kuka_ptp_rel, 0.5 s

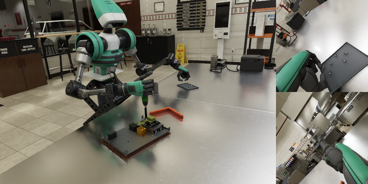R joints 11 36 12 96 116 -30 11, 599 -331 219, 49 87 6, 86 -50 12, 0, tips 66 95 80, 22 46 77, 5 44 76, -11 41 75, -29 45 75. L joints 22 19 -8 109 -10 -97 53, 526 310 30, 0 0 -100, -67 -74 0, 6, tips 17 -32 106, 18 -62 108, 7 -43 74, -10 -40 66, -21 -39 59. Torso joints 208. Base. Camera 1034 -1159 484, -51 80 -32, 85 52 -6

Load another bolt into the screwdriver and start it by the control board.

R: PTP_REL {A1 0.28, A2 -0.69, A3 0.02, A4 -0.77, A5 0.16, A6 -0.52, A7 -0.98}
L: PTP_REL {A1 0.06, A2 -0.02, A3 -0.05, A4 -0.08, A5 -0.03, A6 0.00, A7 0.01}
L: GRIP(6.3)
